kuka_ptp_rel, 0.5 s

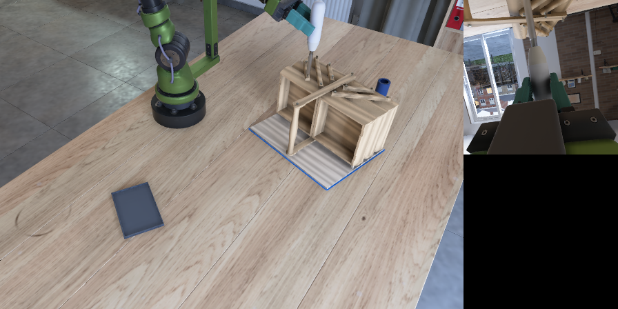R joints -31 -20 16 135 -89 46 -90, 337 163 1080, 92 -2 -40, 2 100 0, 33. Camera 708 -728 1533, -41 59 -69, 82 57 1

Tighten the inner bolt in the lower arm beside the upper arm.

PTP_REL {A1 0.34, A2 0.52, A3 0.01, A4 0.43, A5 -1.19, A6 -0.47, A7 1.54}
GRIP(0.0)
